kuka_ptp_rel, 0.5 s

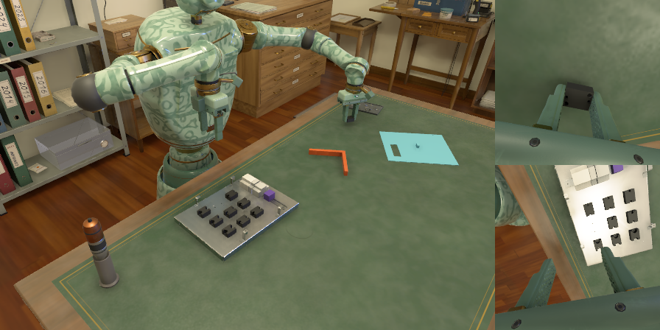R joints 119 58 -88 120 -117 124 -61, 434 -249 248, 0 0 -100, 99 -13 0, 60. L joints 78 71 -76 91 -127 96 -39, 499 461 36, 1 0 -100, -48 -88 0, 32. Torso joints 228. Base. Camera 1140 -871 775, -56 61 -57, 74 67 -1

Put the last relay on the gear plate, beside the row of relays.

R: PTP_REL {A1 -2.23, A2 -0.17, A3 1.57, A4 -1.97, A5 1.72, A6 -2.02, A7 2.30}
R: GRIP(54.2)
L: PTP_REL {A1 4.69, A2 -0.80, A3 3.79, A4 1.93, A5 6.72, A6 5.79, A7 -7.16}
L: GRIP(21.0)
